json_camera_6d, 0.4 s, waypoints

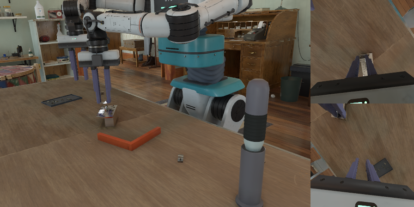R -298 -107 1047, 5 95 30, -100 5 0, 29. L -179 -15 904, 5 95 30, 100 -5 0, 23. Base. Camera 323, -5 -95 -30
{"right": {"position": [-0.298, -0.107, 1.047], "rotation": [0.017, 0.303, -0.953, -0.999, 0.052, -0.001], "gripper": 0.029}, "left": {"position": [-0.179, -0.015, 0.904], "rotation": [-0.017, -0.301, 0.953, 0.999, -0.049, 0.003], "gripper": 0.023}, "base": [0.000, 0.000, 0.000]}

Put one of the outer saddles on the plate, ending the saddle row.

{"right": {"position": [-0.298, -0.107, 1.047], "rotation": [0.017, 0.303, -0.953, -0.999, 0.052, -0.001], "gripper": 0.029}, "left": {"position": [-0.178, -0.008, 0.906], "rotation": [-0.019, -0.301, 0.954, 0.999, -0.048, 0.004], "gripper": 0.000}, "base": [0.000, 0.000, 0.000]}
